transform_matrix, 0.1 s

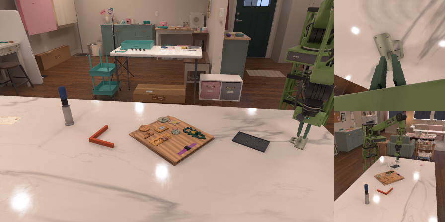R 631 182 27, 1 0 -100, 10 -100 0, 15. Base. Camera 1661 376 593, -60 -65 -45, -74 68 0
matrix: 0.995 0.097 0.006 0.631 0.097 -0.995 0.001 0.182 0.006 -0.001 -1.000 0.027; gripper: 0.015
base: 0.000 0.000 0.000

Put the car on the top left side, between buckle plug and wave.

matrix: 0.995 0.100 0.007 0.630 0.100 -0.995 0.006 0.183 0.007 -0.005 -1.000 0.025
